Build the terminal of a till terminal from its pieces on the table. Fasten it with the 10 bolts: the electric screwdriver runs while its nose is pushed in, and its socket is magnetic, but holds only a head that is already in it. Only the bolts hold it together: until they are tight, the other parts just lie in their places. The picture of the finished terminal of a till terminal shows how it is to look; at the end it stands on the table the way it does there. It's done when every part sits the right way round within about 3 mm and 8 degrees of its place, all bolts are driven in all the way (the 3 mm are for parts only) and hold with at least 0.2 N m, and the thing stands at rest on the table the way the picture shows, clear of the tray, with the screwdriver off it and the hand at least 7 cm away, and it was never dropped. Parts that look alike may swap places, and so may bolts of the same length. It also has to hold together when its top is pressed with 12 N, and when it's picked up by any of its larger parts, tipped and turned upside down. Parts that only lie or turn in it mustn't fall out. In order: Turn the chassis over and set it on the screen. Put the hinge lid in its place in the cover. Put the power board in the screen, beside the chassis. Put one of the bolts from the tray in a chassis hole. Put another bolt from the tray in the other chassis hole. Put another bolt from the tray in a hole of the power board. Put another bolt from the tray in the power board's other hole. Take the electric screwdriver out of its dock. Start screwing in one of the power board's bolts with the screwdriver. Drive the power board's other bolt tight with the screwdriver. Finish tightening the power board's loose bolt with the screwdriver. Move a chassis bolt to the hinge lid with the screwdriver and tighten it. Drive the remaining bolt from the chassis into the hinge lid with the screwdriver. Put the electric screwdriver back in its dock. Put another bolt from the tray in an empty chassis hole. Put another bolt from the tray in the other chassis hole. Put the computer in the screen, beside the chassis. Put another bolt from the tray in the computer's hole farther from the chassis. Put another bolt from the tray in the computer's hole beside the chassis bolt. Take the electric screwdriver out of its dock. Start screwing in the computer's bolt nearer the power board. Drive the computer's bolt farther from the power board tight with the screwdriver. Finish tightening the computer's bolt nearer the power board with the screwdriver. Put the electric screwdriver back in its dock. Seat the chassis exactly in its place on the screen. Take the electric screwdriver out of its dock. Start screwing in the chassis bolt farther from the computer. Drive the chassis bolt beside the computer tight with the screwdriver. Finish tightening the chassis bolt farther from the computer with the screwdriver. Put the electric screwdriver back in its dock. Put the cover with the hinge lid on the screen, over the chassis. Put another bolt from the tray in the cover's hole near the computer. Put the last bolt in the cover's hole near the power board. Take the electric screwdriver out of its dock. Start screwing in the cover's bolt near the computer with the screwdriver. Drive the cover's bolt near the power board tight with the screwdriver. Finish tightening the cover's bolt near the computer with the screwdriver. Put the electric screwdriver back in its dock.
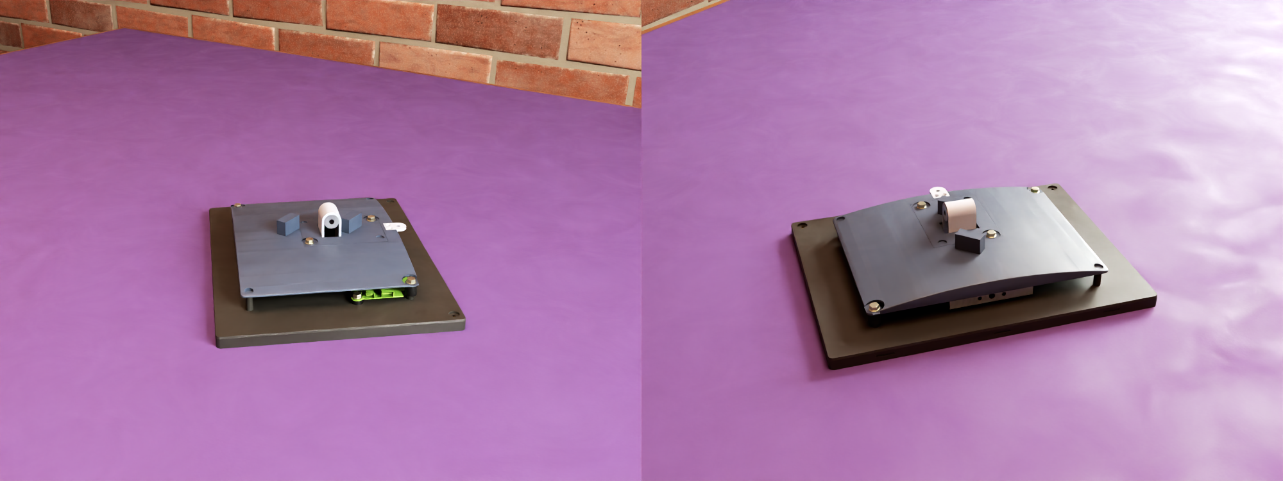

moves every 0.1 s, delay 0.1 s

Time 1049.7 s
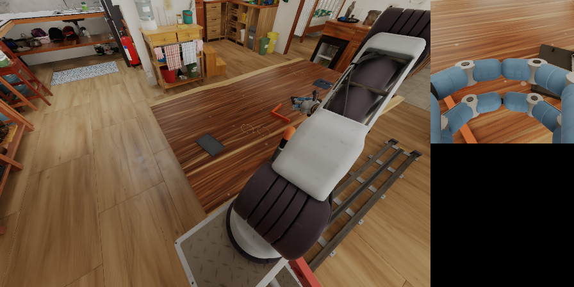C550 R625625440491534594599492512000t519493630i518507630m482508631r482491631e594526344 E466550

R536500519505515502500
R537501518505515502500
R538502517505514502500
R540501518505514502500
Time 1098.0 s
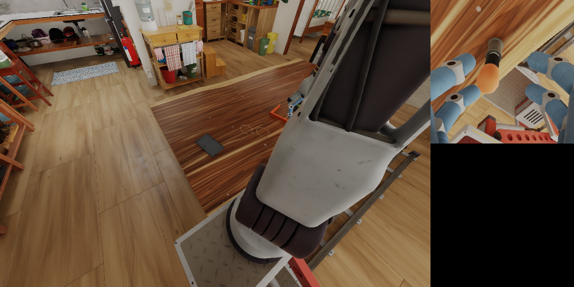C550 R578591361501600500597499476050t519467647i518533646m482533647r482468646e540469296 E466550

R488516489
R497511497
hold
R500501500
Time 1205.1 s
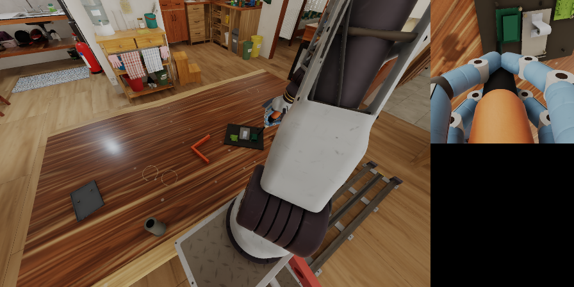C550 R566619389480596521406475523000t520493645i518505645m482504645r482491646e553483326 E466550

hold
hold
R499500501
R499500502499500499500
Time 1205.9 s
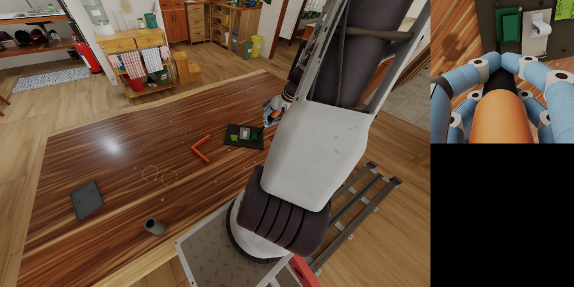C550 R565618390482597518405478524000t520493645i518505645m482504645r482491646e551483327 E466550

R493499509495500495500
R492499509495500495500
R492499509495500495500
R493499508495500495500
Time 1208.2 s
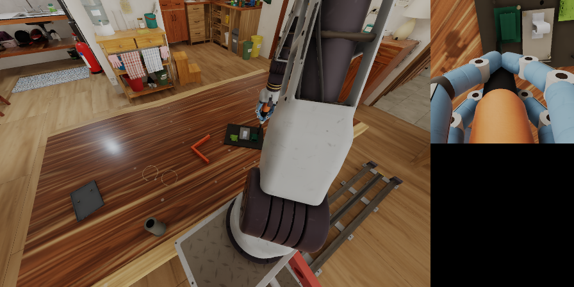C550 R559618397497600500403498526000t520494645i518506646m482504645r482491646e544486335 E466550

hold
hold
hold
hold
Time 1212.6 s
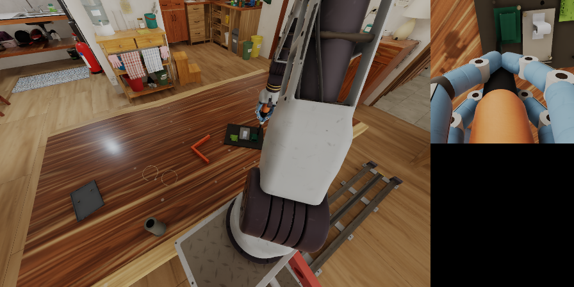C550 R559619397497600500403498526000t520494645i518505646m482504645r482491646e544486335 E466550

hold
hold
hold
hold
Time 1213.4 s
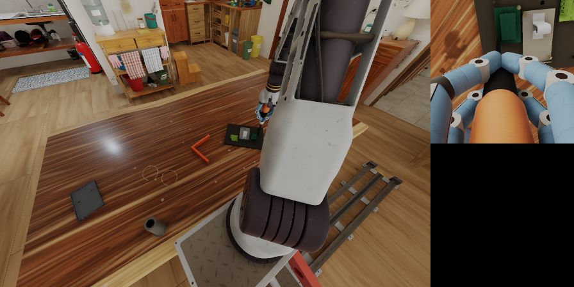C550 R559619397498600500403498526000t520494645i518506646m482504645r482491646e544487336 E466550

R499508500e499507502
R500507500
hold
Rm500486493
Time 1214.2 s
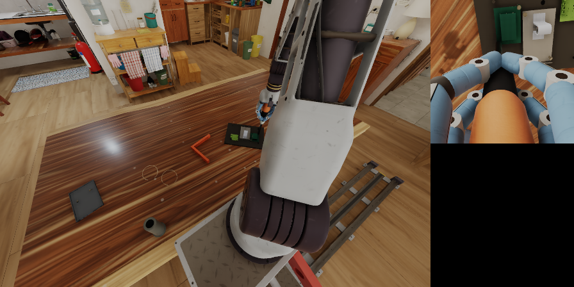C550 R559618397498600500403498526000t520494645i518505645m482504645r482491646e544486335 E466550

hold
hold
hold
hold
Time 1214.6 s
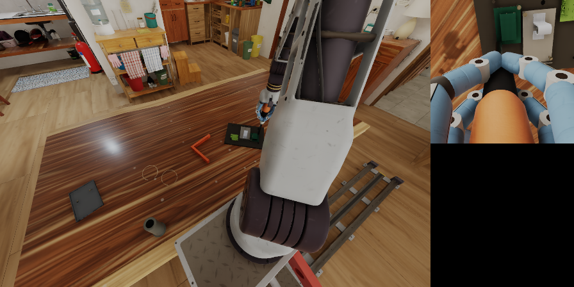C550 R559618397498600500403498526000t520494645i518505645m482504645r482491646e544486335 E466550

hold
hold
hold
hold
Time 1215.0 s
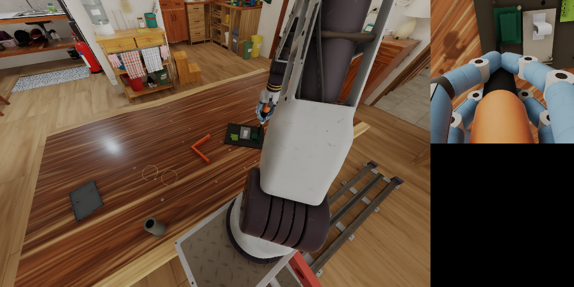C550 R559618397498600500403498525000t520494645i518505645m482504645r482491645e544486335 E466550

hold
Rt498510495r500517492
hold
hold
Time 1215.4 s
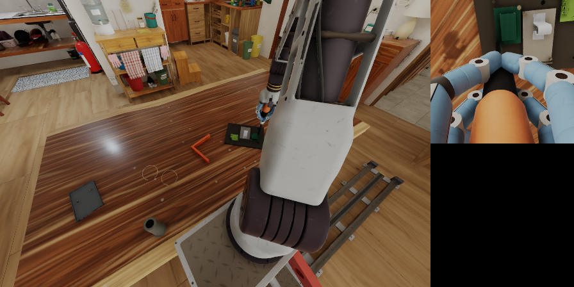C550 R559618397497600500403498526000t520494645i518505645m482504645r482491646e544486335 E466550

hold
hold
hold
hold
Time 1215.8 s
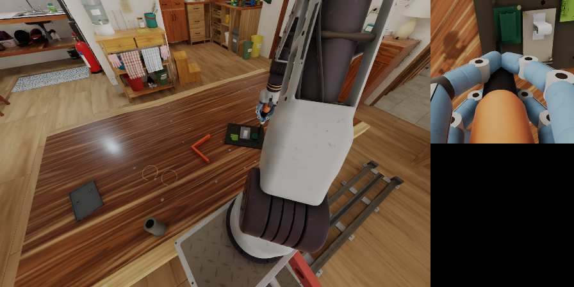C550 R559618397497600500403498526000t520494645i518505645m482504645r482491646e544486335 E466550

hold
hold
R500504499
R500501499
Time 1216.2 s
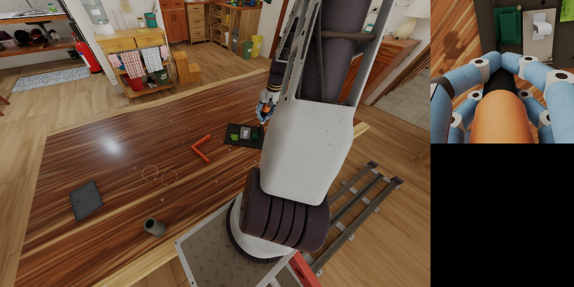C550 R559618397497600500403498526000t520494645i518505645m482504645r482491646e544486335 E466550

R500498499
R500498500e502496502
hold
hold
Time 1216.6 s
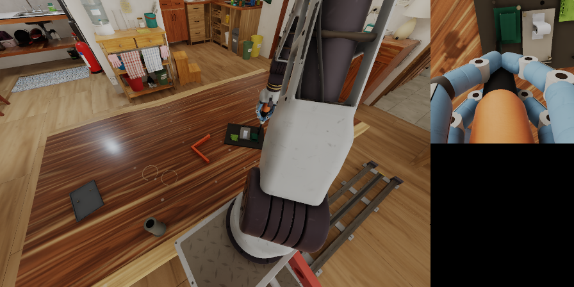C550 R559619397497600501403497526000t520494645i518505646m482504645r482491646e544487336 E466550

hold
hold
hold
hold
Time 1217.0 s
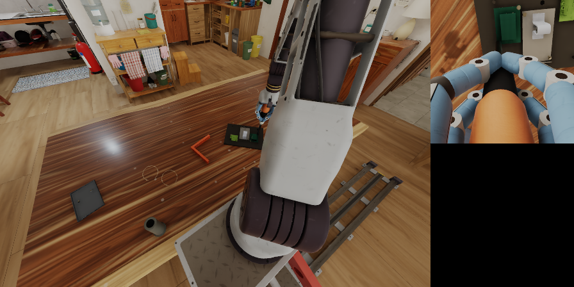C550 R559619397498600500403497526000t520494645i518505646m482504645r482491646e544486335 E466550

hold
hold
hold
R498501501500500499500
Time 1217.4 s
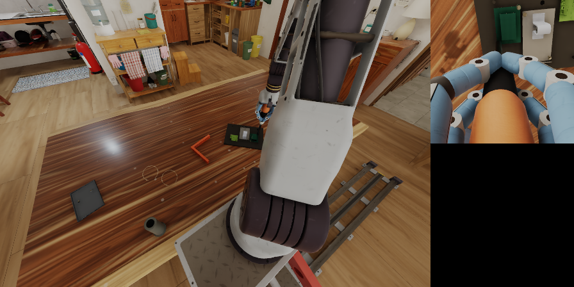C550 R559619397498600500403497526000t520494645i518505646m482504645r482491646e544486335 E466550

R495501502499500497500
R492502504497500495500
R490503506496500493500
R489503507495500491500
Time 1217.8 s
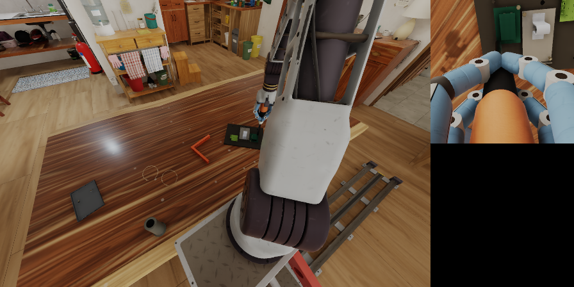C550 R557619398504600496403505526000t520494645i518505646m482504645r482491646e541488338 E466550

R487503508495500490500
R486503508495500490500
R486504507495500489500
R487505507495500489500
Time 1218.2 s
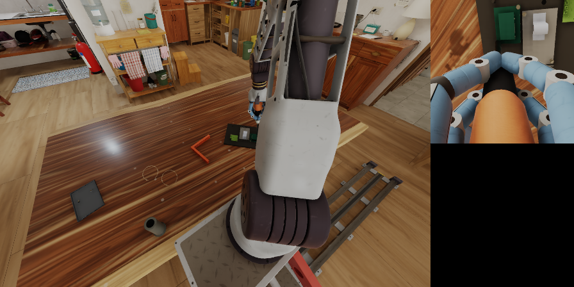C550 R552620401519597488406522525000t520494645i518505646m482504645r482491646e534491343 E466550

R487506507495500490500
R489507506495500491500
R491506505496500493500
R494505504498500495500
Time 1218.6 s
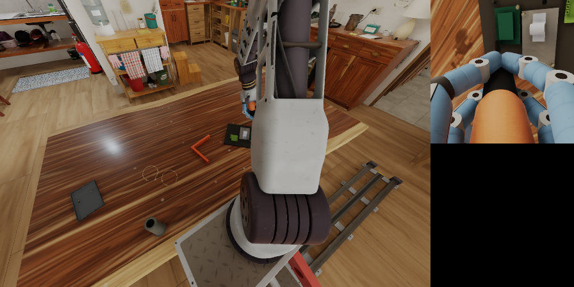C550 R548622403531593482409535523000t520494645i518505646m482504645r482491646e529495348 E466550

R496503502499500497500
R497499502
R497495501
R497493501
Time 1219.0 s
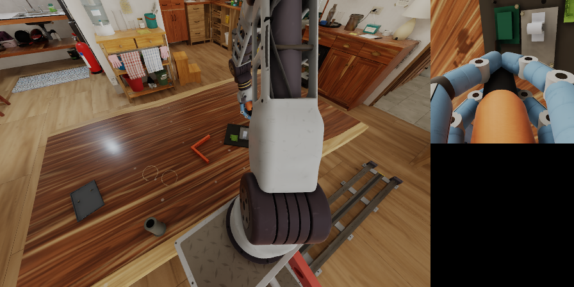C550 R546622404535592480411539522000t520494645i518505646m482504645r482491646e526498350 E466550

R497493501
R498495501
hold
hold
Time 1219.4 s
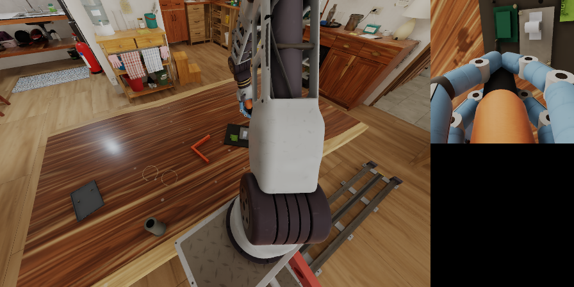C550 R545620405534592480410538522000t520494645i518505646m482504645r482491646e526497349 E466550

hold
hold
hold
hold
hold
R500499500499500500500
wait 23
R500495500
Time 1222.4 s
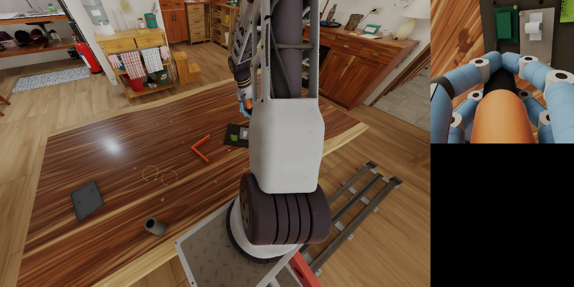C550 R545620405534592479410538522000t520494645i518505646m482504645r482491646e526497350 E466550

R499490500
R499485498501500501500
R500483496501500503500
R504482492501500508500
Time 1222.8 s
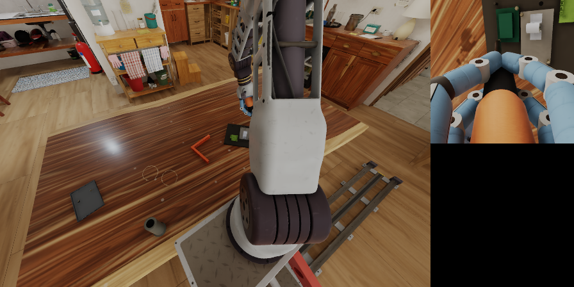C550 R545615404533592480410537522000t520494645i518505646m482504645r482491646e526494346 E466550

R508484487503499514500
R511486480507499519500
R512488473511500521500
R510493471512500518500
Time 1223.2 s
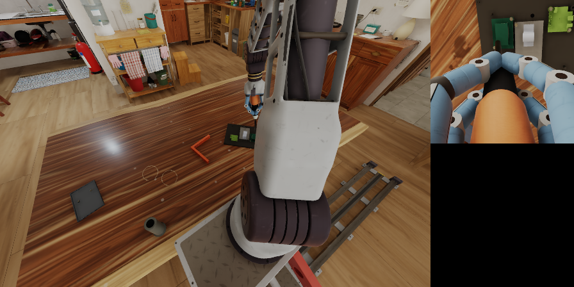C550 R548610396509599489403512524000t520494645i518505646m482504645r482491646e534484334 E466550

R506498473511501513500
R500504479508501507500
R496508484504501503500
R495511491
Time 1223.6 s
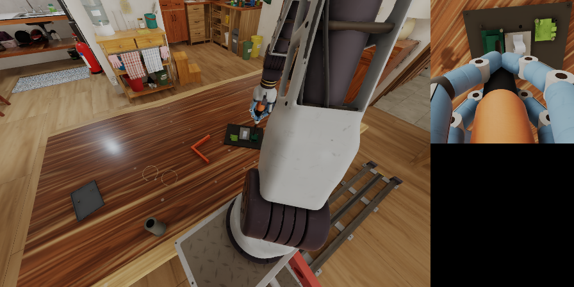C550 R548611387497600501403496525000t520494645i518505646m482504645r482491646e538479324 E466550

R497510497
R499506500500500500500
R499502500
hold
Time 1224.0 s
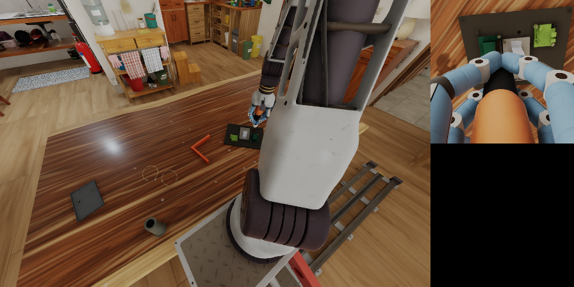C550 R548614386496600501403496525000t520494645i518505646m482504645r482491646e538479326 E466550

hold
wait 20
R500499498
R499499497
R498499496
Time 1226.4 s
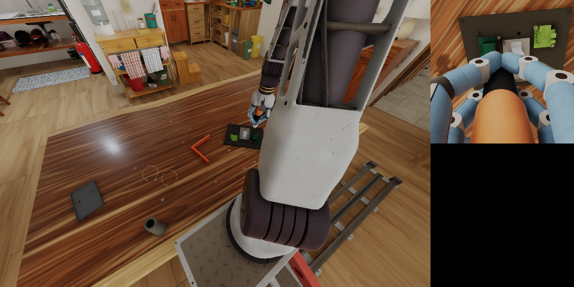C550 R547614386496600501403496525000t520494645i518505646m482504645r482491646e538479325 E466550

R498499496
hold
hold
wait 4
R500501501
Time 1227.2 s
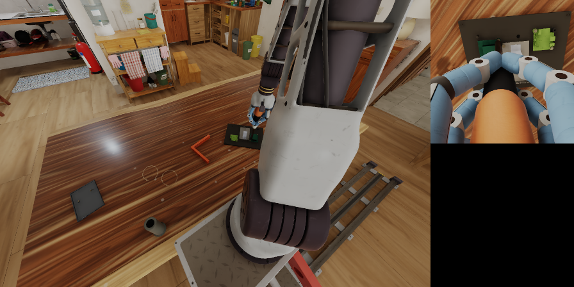C550 R547614385496600501403496525000t520494645i518505646m482504645r482491646e537479325 E466550

R500504501e499505501
R499506501
R500506500e499506499
R501502499
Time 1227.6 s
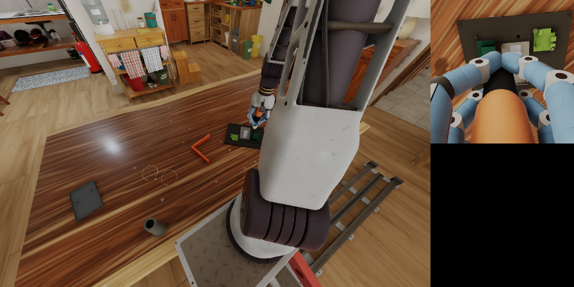C550 R547615384496600501403496525000t520494645i518505646m482504645r482491646e538479325 E466550

hold
hold
hold
hold
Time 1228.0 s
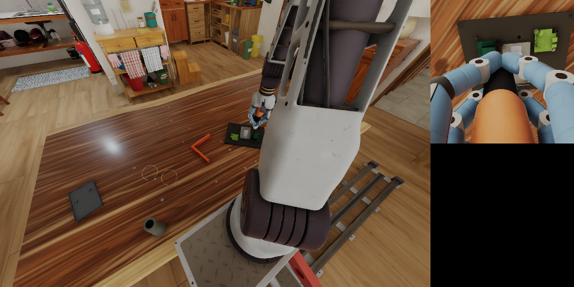C550 R547614384496600501403496525000t520494645i518505646m482504645r482491646e538479324 E466550

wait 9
R500501500
R499506501e499507501
R499511501e498511501
R500511500
R501507498
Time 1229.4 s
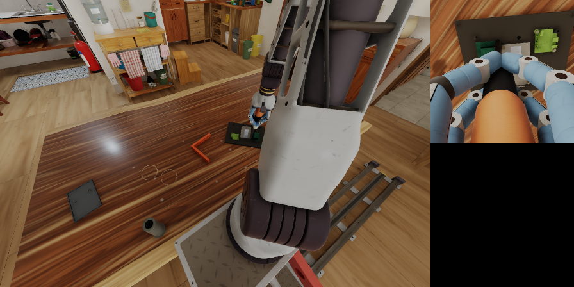C550 R548613384497600501403496525000t520494645i518505645m482504645r482491646e538478323 E466550

hold
hold
hold
hold
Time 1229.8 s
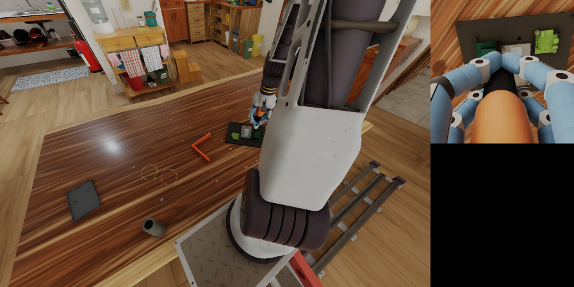C550 R548613383496600501403496525000t520494645i518506645m482504645r482491646e538478324 E466550

hold
hold
hold
hold
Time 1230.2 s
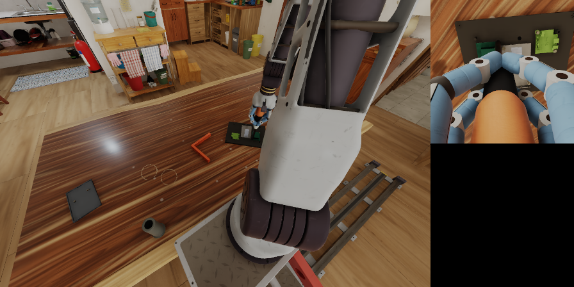C550 R548614383496600501403496525000t520494645i518506645m482504645r482491646e538478324 E466550

hold
hold
hold
hold
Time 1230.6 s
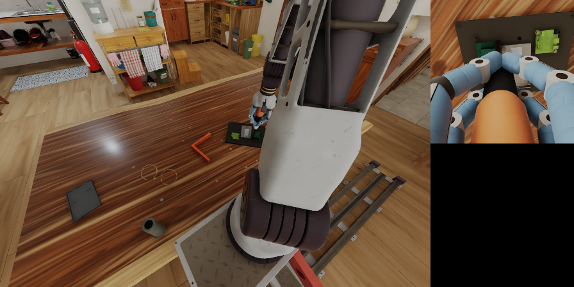C550 R548614383496600501403496525000t520494645i518506646m482504645r482491646e538478324 E466550

hold
hold
hold
hold
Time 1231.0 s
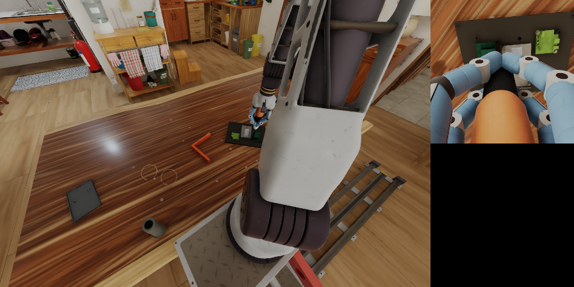C550 R548614383496600501403496525000t520494645i518506646m482504645r482491646e538478324 E466550

hold
hold
hold
Rm500485492
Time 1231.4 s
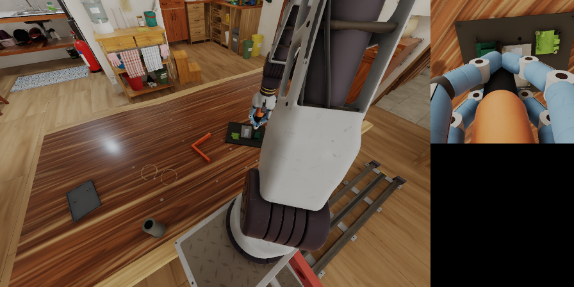C550 R548614383496600501403496525000t520494645i518506646m482504645r482492646e538478324 E466550

hold
hold
hold
hold
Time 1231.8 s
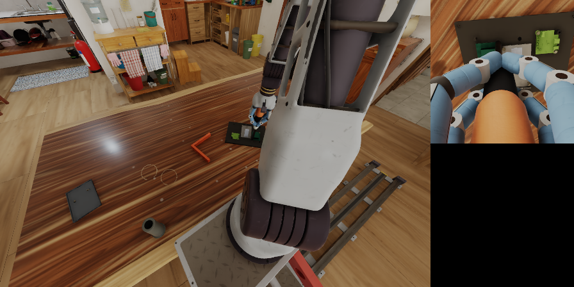C550 R548614383496600501403496525000t520494645i518506646m482504645r482492646e538478324 E466550

hold
hold
hold
hold
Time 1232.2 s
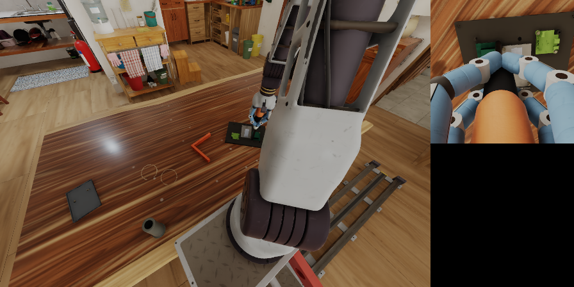C550 R548614383496600501403496525000t520494645i518506646m482504645r482492646e538478324 E466550

hold
hold
hold
hold
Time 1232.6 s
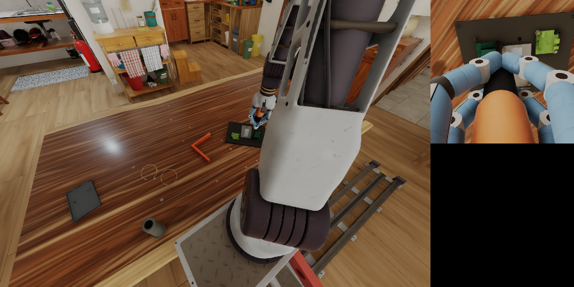C550 R548614383496600501403496525000t520494645i518506646m482504645r482492646e538478324 E466550

hold
hold
hold
hold
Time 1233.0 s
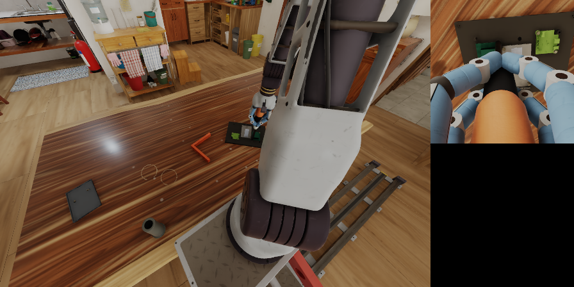C550 R548614383496600501403496525000t520494645i518506646m482504645r482492646e538478324 E466550

hold
R501501499
R501498499e502496502
R500499500
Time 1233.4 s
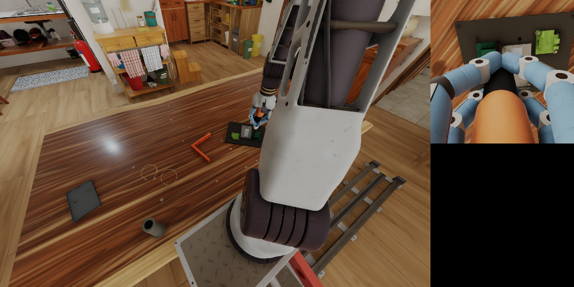C550 R548614383496600501403496525000t520494645i518506646m482504645r482492646e538478324 E466550

hold
hold
hold
hold
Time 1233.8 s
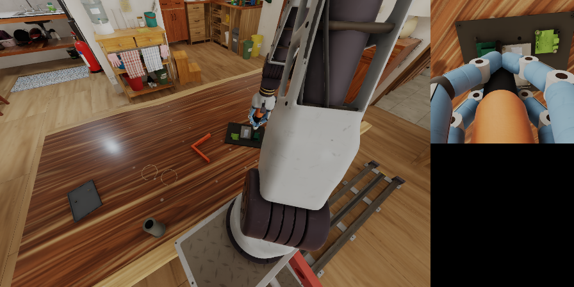C550 R548615384496600501403496525000t520494645i518506646m482504645r482492646e538479325 E466550

hold
hold
hold
R499501500
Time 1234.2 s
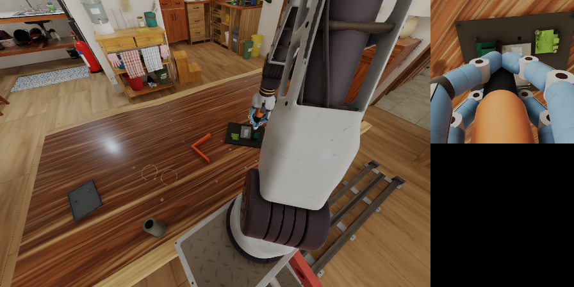C550 R548615384496600501403496525000t520494645i518506646m482504645r482492646e538479325 E466550

R498501501499500498500
R495501504497500496500
R492502507494500494500
R489503509492500492500
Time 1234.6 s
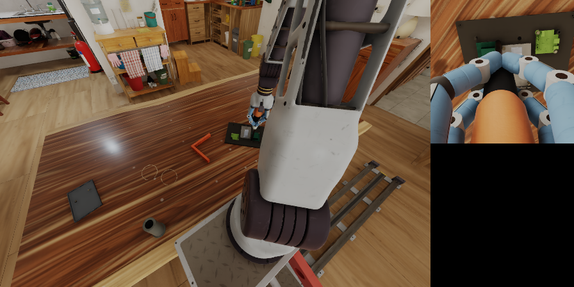C550 R546615385501600497403502525000t520494645i518506646m482504645r482492646e536480327 E466550

R487505511491500491500
R487506512490500490500
R487507512490500489500
R487507511490500490500
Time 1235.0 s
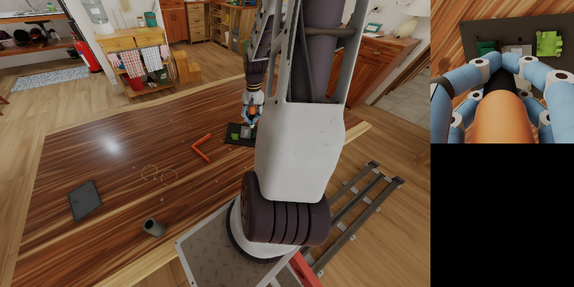C550 R542616389513598485404517524000t520494645i518505646m482504645r482491646e531484334 E466550

R488508510491500491500
R491508508493500493500
R494506505495500495500
R496503503497500497500
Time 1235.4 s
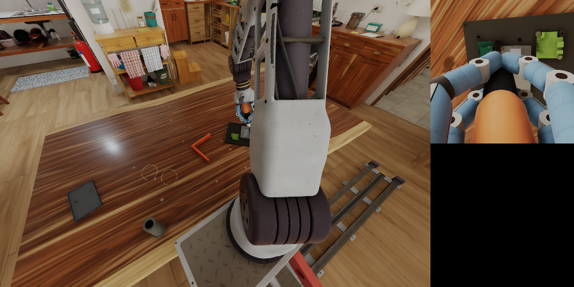C550 R538618393526593473407532521000t520494645i518505646m482504645r482491646e524492344 E466550

R497499503
R498495503
R498494503
R498493502
